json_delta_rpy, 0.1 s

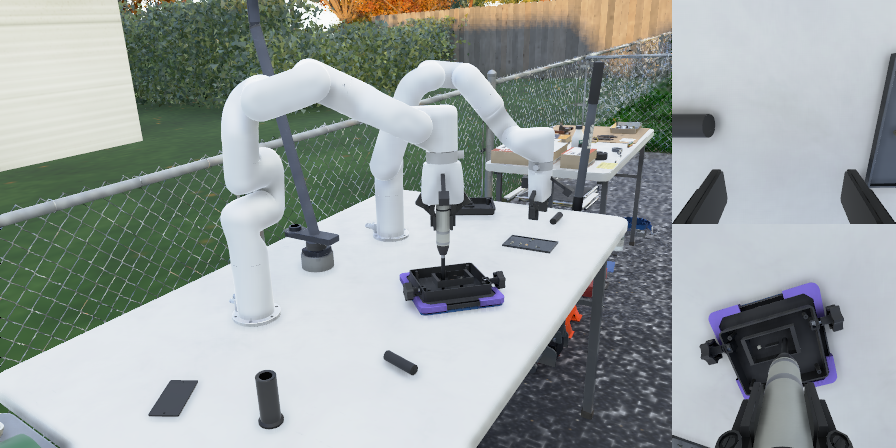R 430 -9 217, 1 0 -100, -87 -48 -1, 33. L 475 601 64, 0 0 -100, 1 -100 0, 88. Camera 1039 -1213 677, -59 74 -32, 80 60 -7

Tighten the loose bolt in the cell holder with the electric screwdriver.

{"right": {"grip": 0.00}}
